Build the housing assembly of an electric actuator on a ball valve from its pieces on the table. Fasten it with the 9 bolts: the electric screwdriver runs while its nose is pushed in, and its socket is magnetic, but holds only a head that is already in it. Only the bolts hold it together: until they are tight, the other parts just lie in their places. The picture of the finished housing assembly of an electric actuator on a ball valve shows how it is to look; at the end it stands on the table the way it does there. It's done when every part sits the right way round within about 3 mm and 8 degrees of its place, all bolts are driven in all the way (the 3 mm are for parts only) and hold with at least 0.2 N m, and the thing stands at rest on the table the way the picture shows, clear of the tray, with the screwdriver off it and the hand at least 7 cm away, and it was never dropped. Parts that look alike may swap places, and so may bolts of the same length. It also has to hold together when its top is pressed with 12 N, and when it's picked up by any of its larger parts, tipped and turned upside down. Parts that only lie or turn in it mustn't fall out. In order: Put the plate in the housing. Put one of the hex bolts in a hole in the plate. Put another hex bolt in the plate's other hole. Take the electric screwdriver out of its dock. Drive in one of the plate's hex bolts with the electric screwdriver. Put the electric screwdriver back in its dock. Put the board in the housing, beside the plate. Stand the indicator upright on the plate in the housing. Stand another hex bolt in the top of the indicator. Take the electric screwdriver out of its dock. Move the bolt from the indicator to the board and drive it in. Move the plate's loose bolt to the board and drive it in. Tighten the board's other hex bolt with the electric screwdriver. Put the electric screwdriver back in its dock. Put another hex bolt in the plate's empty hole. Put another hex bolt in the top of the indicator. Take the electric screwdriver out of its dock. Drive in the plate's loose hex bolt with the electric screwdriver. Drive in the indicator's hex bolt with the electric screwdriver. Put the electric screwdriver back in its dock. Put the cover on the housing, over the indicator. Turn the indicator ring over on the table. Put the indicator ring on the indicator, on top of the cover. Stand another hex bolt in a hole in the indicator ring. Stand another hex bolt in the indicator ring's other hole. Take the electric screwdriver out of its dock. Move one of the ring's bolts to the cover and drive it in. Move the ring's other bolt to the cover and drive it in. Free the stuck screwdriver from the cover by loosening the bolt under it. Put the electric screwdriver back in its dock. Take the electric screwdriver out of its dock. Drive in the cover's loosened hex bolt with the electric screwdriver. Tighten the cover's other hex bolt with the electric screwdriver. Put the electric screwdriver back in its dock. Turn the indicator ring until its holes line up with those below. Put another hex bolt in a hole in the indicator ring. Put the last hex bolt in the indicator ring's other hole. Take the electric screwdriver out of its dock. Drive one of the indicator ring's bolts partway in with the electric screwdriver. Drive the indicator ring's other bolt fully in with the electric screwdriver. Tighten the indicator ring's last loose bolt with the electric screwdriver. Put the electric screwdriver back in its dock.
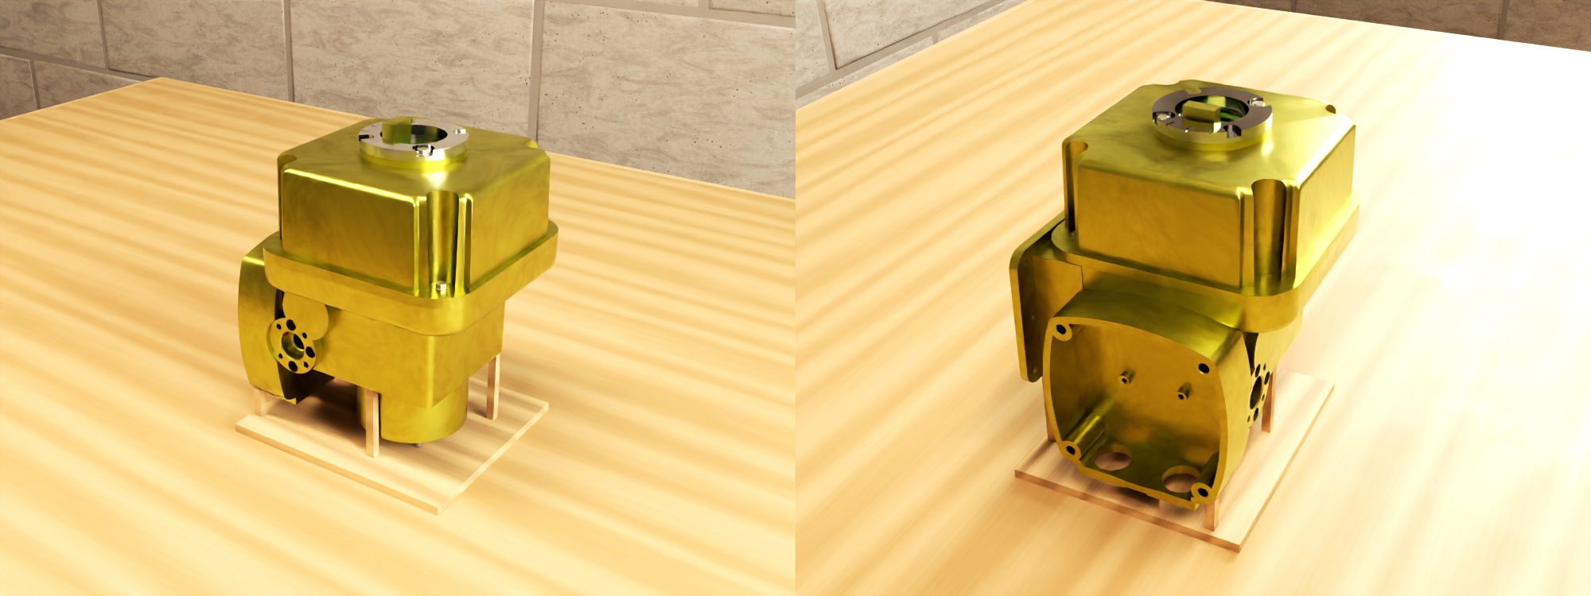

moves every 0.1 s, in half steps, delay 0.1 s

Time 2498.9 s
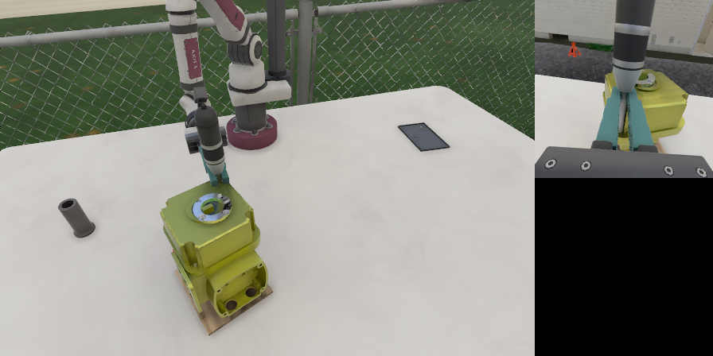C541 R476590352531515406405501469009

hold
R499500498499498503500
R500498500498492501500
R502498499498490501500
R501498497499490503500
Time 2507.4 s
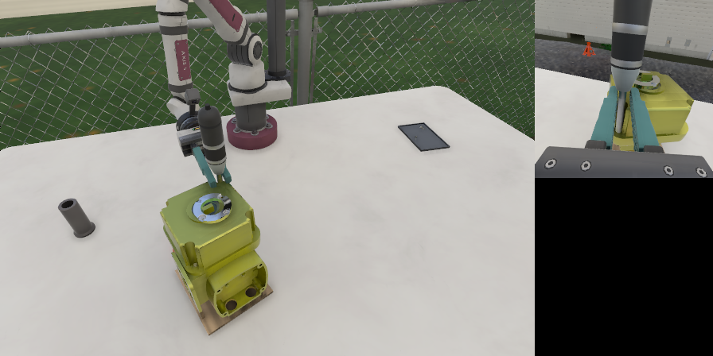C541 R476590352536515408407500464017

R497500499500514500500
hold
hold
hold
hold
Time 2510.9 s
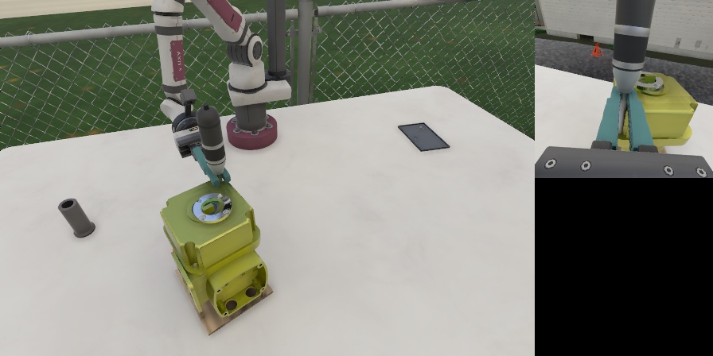C541 R477589352550515415414501450009

R502500499499490503500
R500500500499490503500
R501500502498488501500
R501500502498488501500
R503500501499488503500
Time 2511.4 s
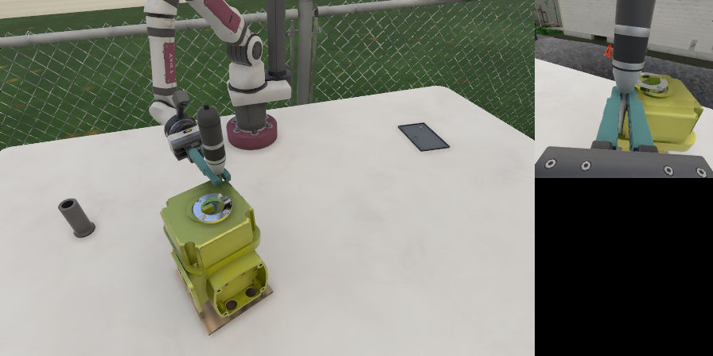C541 R477589352558515420419501441009

R503500501499488503500
R502500499498488501500
R502500499498488501500
R502500499498488501500
R502500499498490501500
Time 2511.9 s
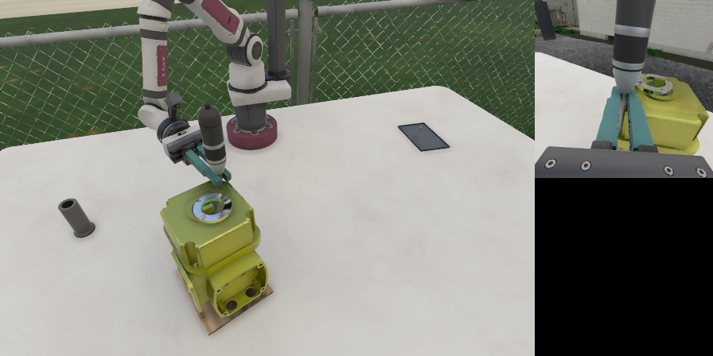C541 R478589352567515427426501432009

R502500499498490501500
R503500501498490501500
R503500501498490501500
R503500501498488501500
R503500501498488501500
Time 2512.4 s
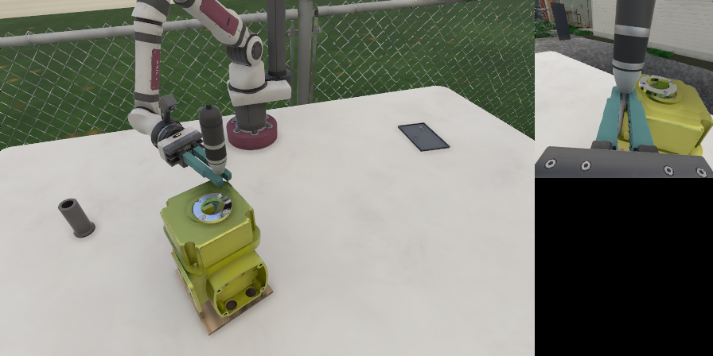C541 R478589353573515434433501426010

R503500501498488501500
R502500499498488501500
R503500501498488501500
R503500501498488501500
R502500499498490501500
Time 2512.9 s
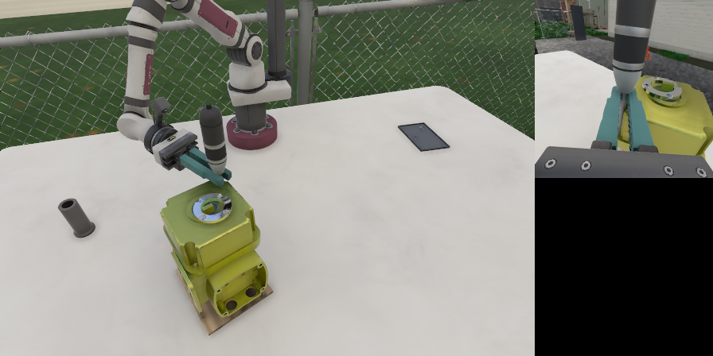C541 R478589353580515443442501419010

R502500499498490501500
R502500499496490502500
R502500499496490502500
R502500499496490500500
R502500499497488499500
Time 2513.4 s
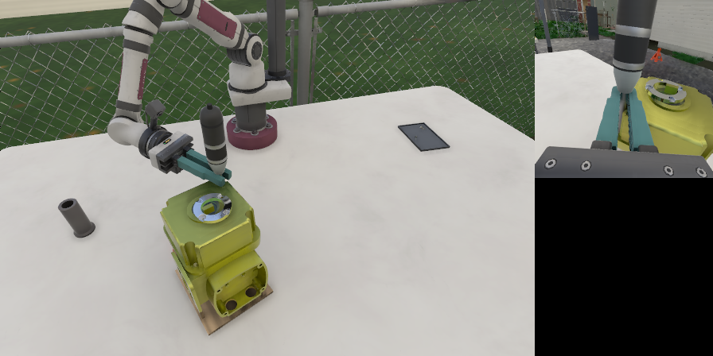C541 R478589354586515451450501413010

R502500499498488501500
R502500499498488501500
R504500498496490502500
R504500498496490500500
R502500499496490500500
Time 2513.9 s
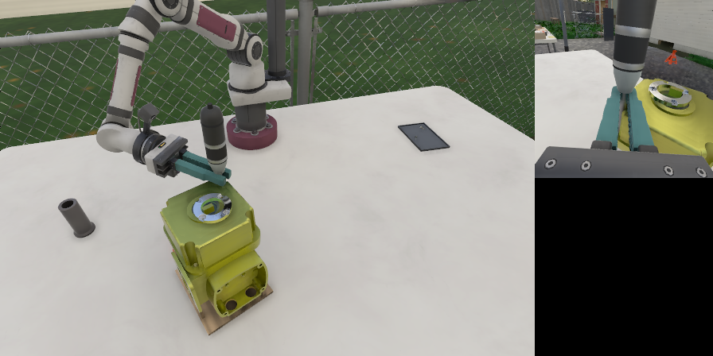C541 R479589354591515461460501408010

R503500501497488499500
R503500501498488501500
R504500498496490502500
R504500498496490500500
R504500498497490499500
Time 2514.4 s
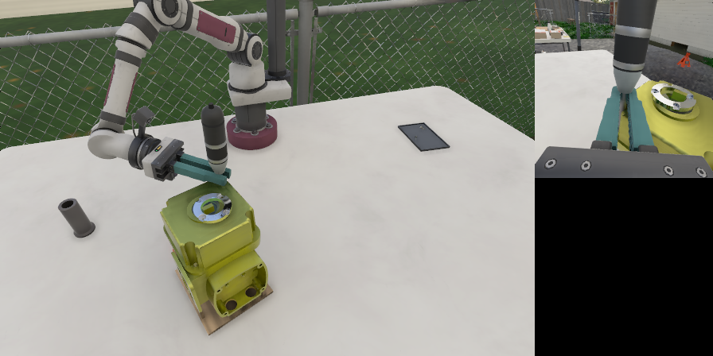C541 R479589354594515470470501405010

R504500498496488500500
R504500498496492500500
R502500499496496500500
R502500499
hold
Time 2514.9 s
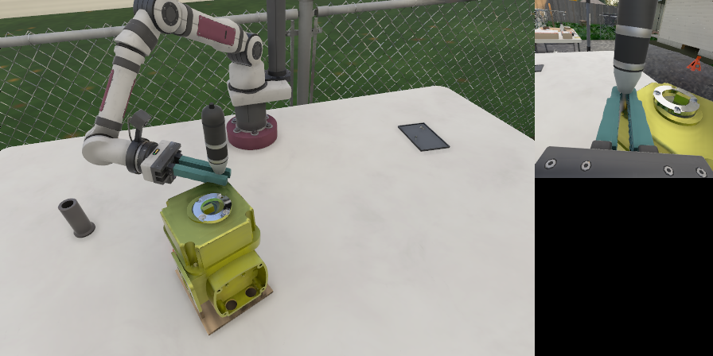C541 R479589355596515476476501403010

hold
hold
hold
hold
hold
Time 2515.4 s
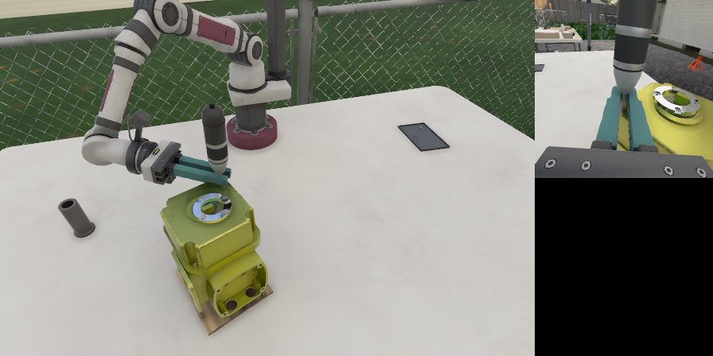C541 R479589355596515477476501403010

R501500497497500499515
R501500497497500499507
hold
R500498500498502501500
hold
